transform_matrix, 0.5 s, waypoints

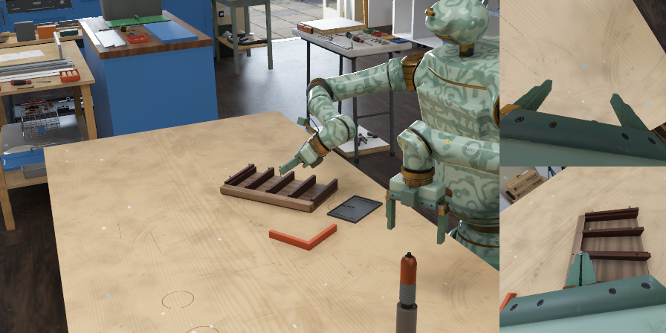R 566 -225 860, 66 -44 -61, -58 -81 -4, 2. L 472 330 902, 0 0 -100, -50 86 0, 110. Base. Camera 1199 1435 1598, -28 -88 -38, -94 32 -6
right matrix: 0.480 -0.579 0.659 0.566 -0.381 -0.814 -0.438 -0.225 0.790 -0.041 -0.612 0.860; gripper: 0.002
left matrix: -0.864 -0.504 -0.001 0.472 -0.504 0.864 0.003 0.330 -0.001 0.003 -1.000 0.902; gripper: 0.110
base: 0.000 0.000 0.000

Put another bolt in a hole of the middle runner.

right matrix: 0.453 -0.571 0.684 0.588 -0.313 -0.821 -0.478 -0.249 0.835 0.003 -0.551 0.830; gripper: 0.000
left matrix: -0.864 -0.504 -0.001 0.472 -0.504 0.864 0.002 0.330 0.000 0.002 -1.000 0.902
